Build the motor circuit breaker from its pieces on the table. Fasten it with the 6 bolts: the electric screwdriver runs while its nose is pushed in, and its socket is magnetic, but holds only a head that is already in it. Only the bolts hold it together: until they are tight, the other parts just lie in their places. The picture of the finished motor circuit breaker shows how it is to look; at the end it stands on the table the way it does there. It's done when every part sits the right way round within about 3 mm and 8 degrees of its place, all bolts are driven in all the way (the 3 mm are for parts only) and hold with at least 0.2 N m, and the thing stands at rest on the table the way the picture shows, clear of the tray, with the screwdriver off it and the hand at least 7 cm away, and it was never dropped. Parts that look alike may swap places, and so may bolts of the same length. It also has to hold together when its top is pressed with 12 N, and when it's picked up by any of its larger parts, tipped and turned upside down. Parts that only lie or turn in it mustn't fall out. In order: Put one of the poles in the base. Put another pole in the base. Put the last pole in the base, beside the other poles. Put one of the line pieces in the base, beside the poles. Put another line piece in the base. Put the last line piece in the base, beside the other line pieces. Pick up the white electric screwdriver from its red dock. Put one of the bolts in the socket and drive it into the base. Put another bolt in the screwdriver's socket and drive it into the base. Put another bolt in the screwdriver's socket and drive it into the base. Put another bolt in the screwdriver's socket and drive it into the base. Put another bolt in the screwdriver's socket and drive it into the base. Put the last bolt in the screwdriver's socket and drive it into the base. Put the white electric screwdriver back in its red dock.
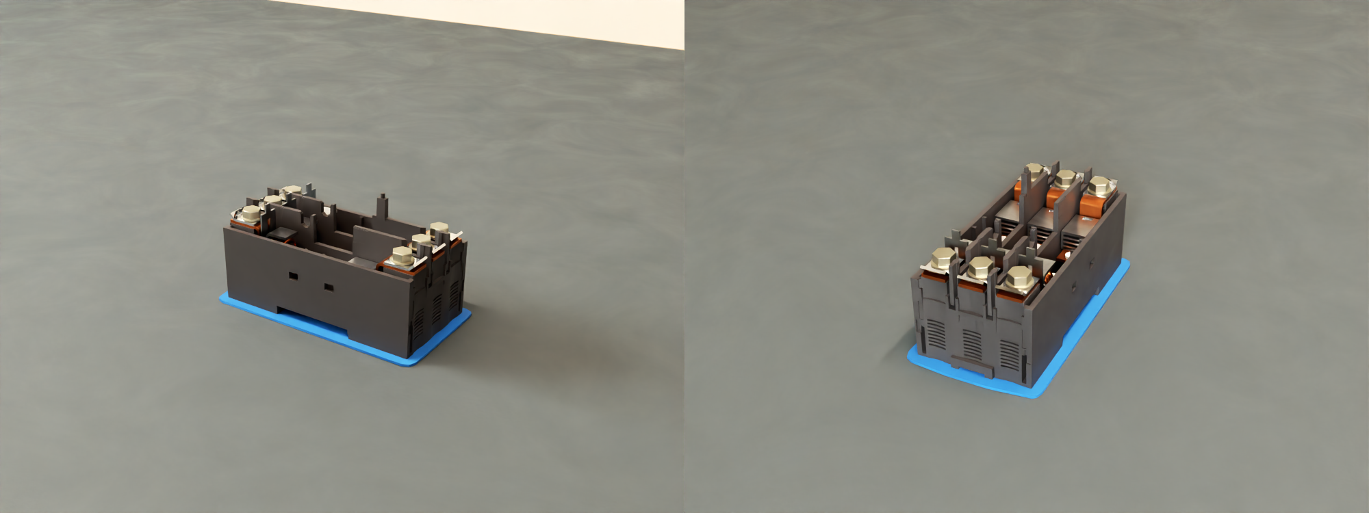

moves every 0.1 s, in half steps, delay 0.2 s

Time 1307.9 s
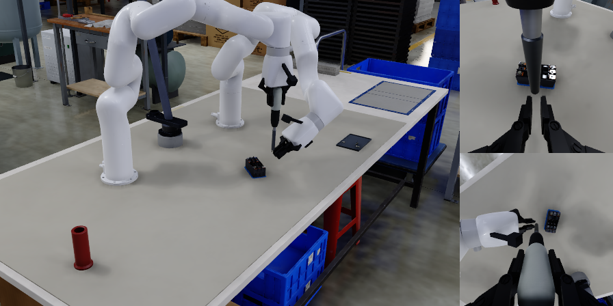C525 R541635645502600498410500455036e436564624 L546685649425556465458500591013e546577733

R464498458 L494500494498500504500
R464502458 L485498490496500507500
R465502463 L477496483494500511500
R472506471 L470498479494500515500
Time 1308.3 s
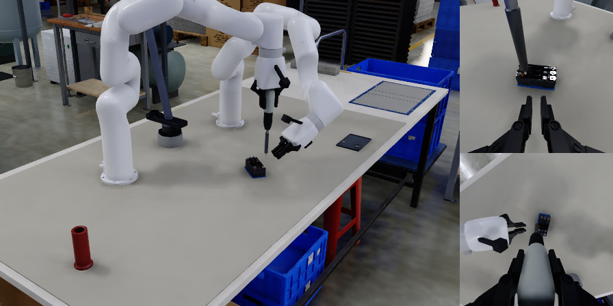C525 R533635637502600498410501455036e428561624 L545685649424554464458500591013e546578733

R484508480 L466496475492500519500
R491508488 L464498474490500519500
R497506496 L468502476490500518500
R500506500 L472506480493500512500
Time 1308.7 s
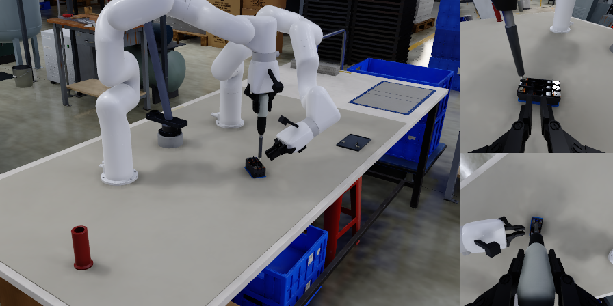C525 R528636631502600498410501456036e422559625 L538684644418543462458500591013e549581732

L481510485495500509500
R500498500 L490510493497500505500
L496510498
L501508498
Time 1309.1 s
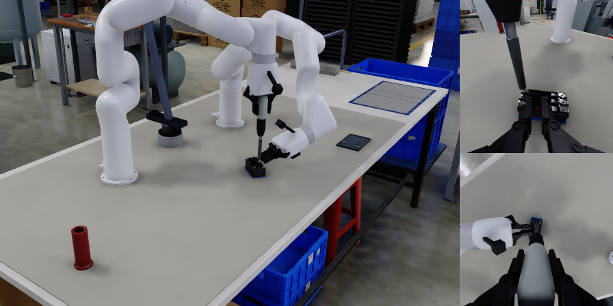C525 R528638631501600498410500455036e422559625 L533686640415534460458500591013e553586729

L500506500
L501504503500500500500
hold
hold
hold
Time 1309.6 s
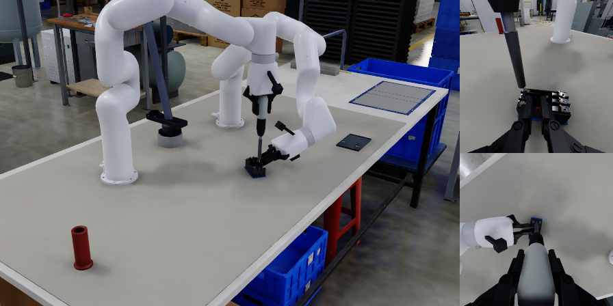C525 R528638631502600498410500455036e422559625 L533687640414533460458501591013e554587729

hold
hold
hold
hold
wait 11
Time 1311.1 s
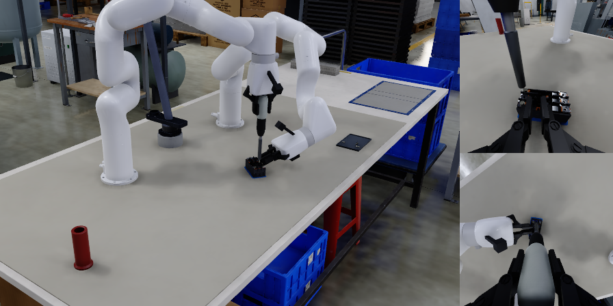C525 R528638631502600498410500455036e422559625 L533687640414533460458501591013e554588729

hold
hold
hold
hold
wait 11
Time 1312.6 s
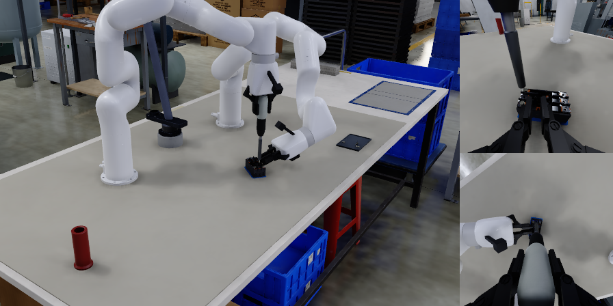C525 R528638631502600498410500455036e422559625 L533687640414533460458501591013e554588729

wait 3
R500502500
R500506500
R500508500
R501508503
R499510502
R497510501
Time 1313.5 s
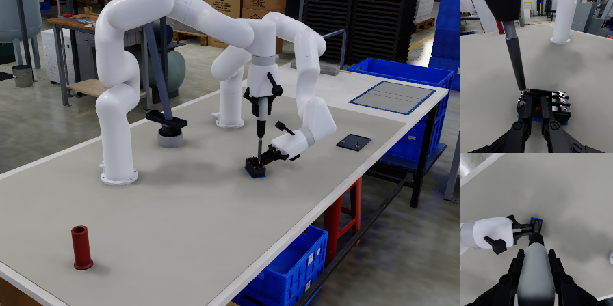C525 R528639631502600498410501455036e422559625 L533687640414533460458501591013e554588729

R500508500
R502506501
R500506500
R500502500
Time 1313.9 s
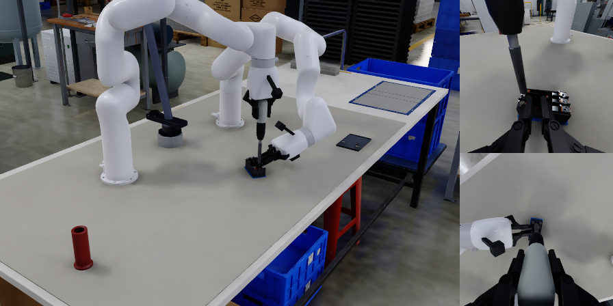C525 R528641631502600498410500455036e422559625 L533687640414533460458501591013e554588729

R501500498
hold
R500502500
hold
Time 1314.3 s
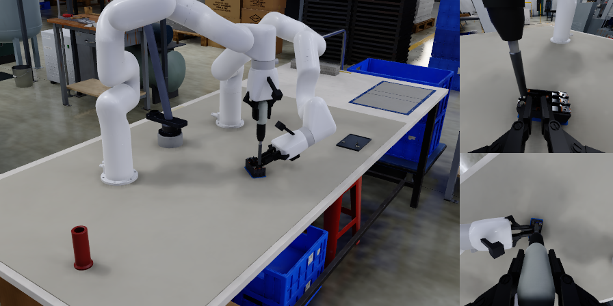C525 R528643631502600498411500455036e423560625 L533687640414533460458501591013e554588729

R500502500
hold
R500502500
R500504500
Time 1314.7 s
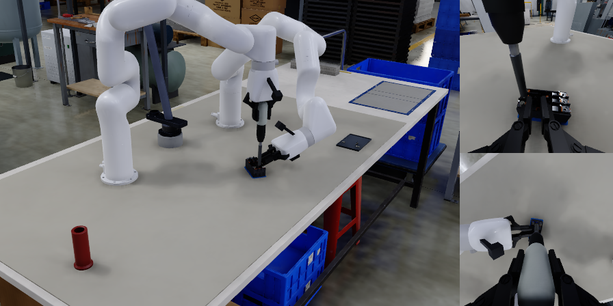C525 R528643631502600498410500455036e423560624 L533687640414533460458501591013e554588729

R500504500
R500504500
R500498500 L500500500500500500500
hold
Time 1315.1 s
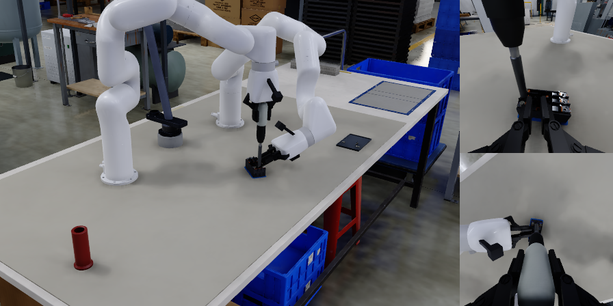C525 R528644631501600498410500455036e423560624 L533687640414533460458501591013e554588729

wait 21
R500502500
R500506500
R500510500
R500512500
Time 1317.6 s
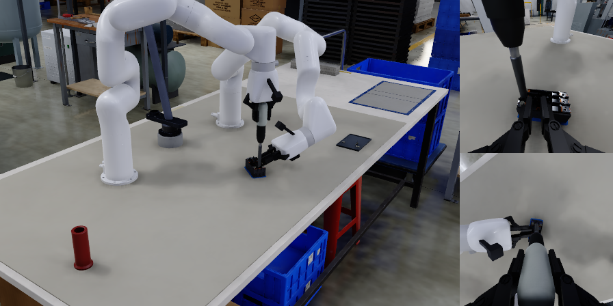C525 R528644631501600498410500455036e423560624 L533687640414533460458501591013e554588729

R500512500
R498512499
R498512499
hold
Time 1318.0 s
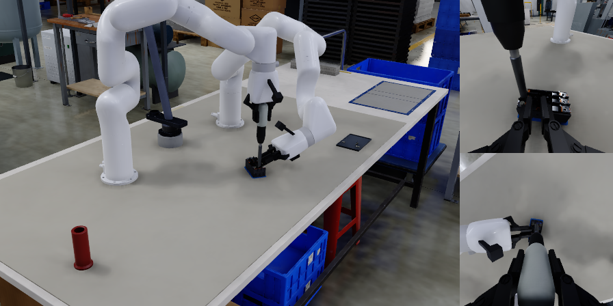C525 R529644631501600498410500455036e424560624 L533687640414533460458501591013e554588729

R500512500
hold
R498512499
R498512499
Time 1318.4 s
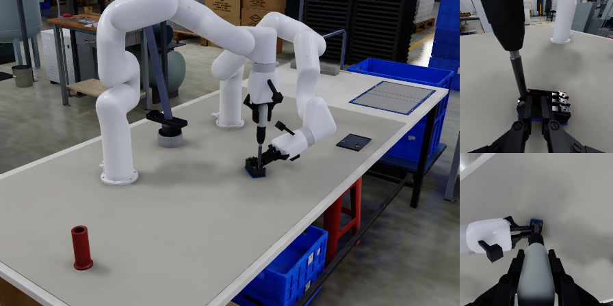C525 R529645631501600498410500455036e424560624 L533687640414533460458501591013e554588729

hold
R498512499
R498514499
hold
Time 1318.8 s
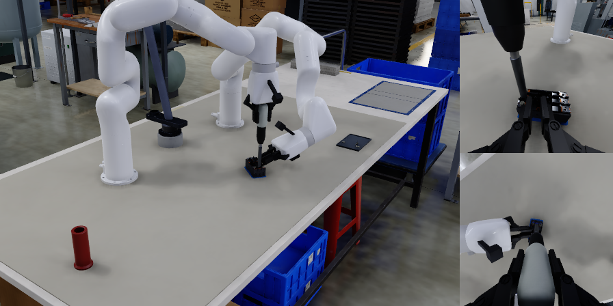C525 R529645631501600498411500455036e424560624 L533687640414533460458501591013e554588729

hold
hold
hold
hold
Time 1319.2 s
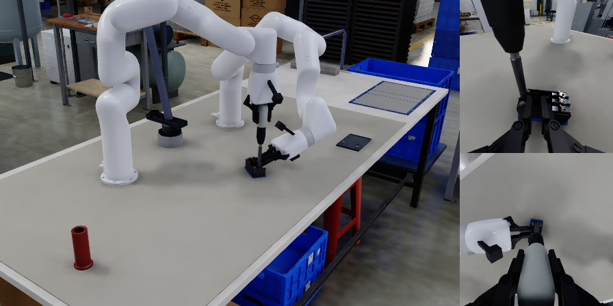C525 R529645631501600498411500455036e424560624 L533687640414533460458501591013e554588729

R498514499
hold
hold
hold
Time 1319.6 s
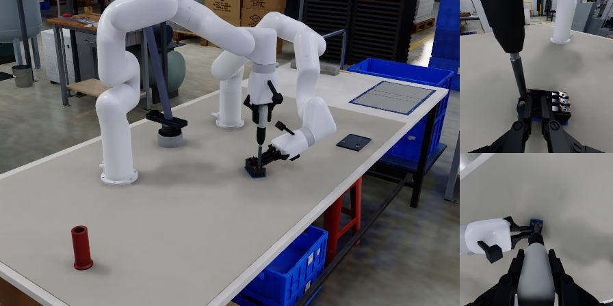C525 R529645631501600498411500455036e424560624 L533687640414533460458501591013e554588729

hold
hold
R498514499
hold
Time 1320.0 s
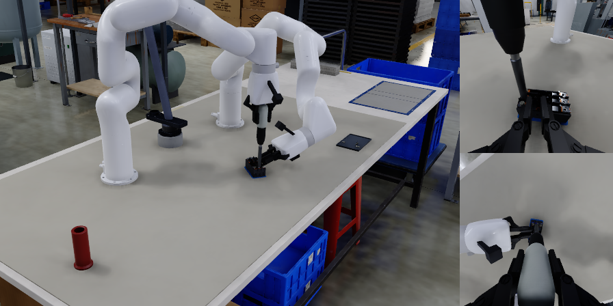C525 R529645631501600498411500455036e424560624 L533687640414533460458501591013e554588729

hold
hold
hold
hold
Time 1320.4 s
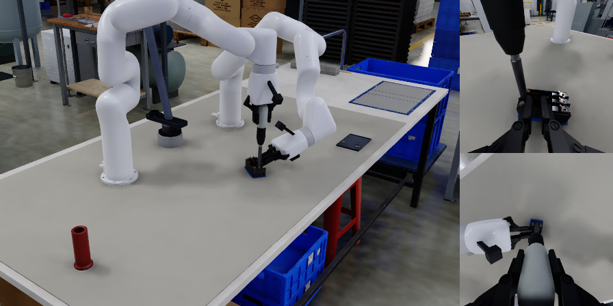C525 R529646631501600498411500455036e424560624 L533687640414533460458501591013e554588729

hold
hold
R498514499
hold
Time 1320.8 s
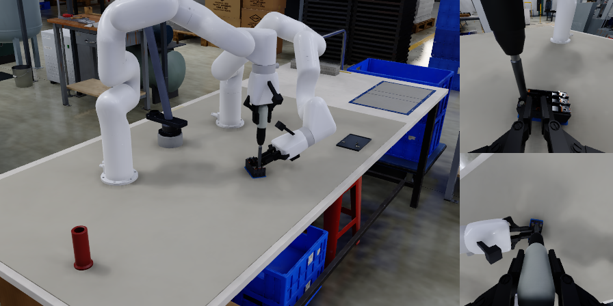C525 R529646631501600498411500455036e424560624 L533687640414533460458501591013e554588729

hold
hold
hold
hold
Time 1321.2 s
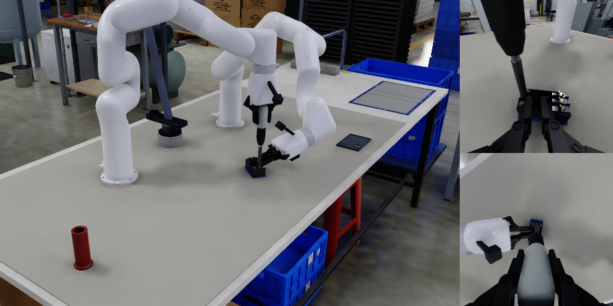C525 R529646631501600498411500455036e424560624 L533687640414533460458501591013e554588729

hold
hold
hold
hold
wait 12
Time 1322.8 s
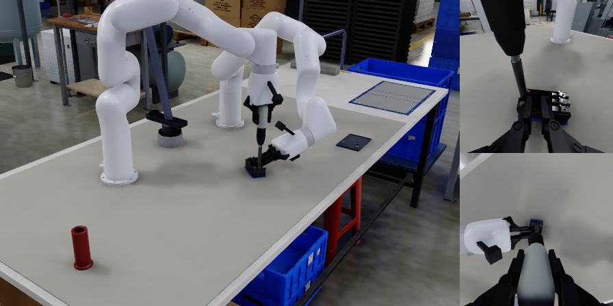C525 R529646631501600498411500455036e424560624 L533687640414533460458501591013e554588729

hold
L500502500
R498512499 L500504500
R498510499 L500506500
R498506499
R498500499
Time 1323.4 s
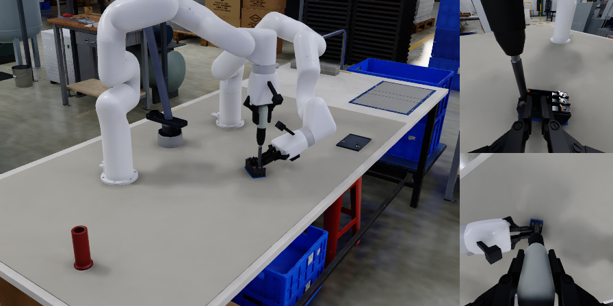C525 R529646631501600498411500455036e424560624 L533687640414533460458501591013e554588729

R498494499
R498488499
R499476497
R501462498
